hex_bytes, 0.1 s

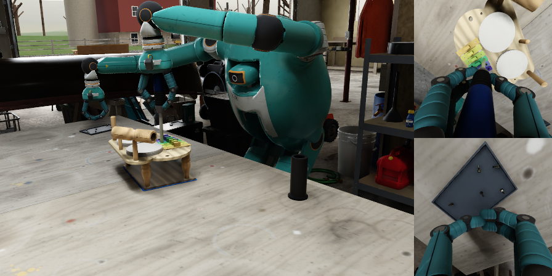R -496 344 1596, 0 100 1, -99 0 -17, 0, tips 0 -5 128, 12 3 130, -12 5 130. L -137 179 1023, 4 100 2, -99 4 14, 17, tips 0 18 145, 12 -18 146, -12 -15 147. Base. Camera 383, -1 26 96, 100 3 0

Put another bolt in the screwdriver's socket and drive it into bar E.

81D7FC819801800855FFF800800800800800800800800800800800800800800800FBD800800800800800800800800800800800800
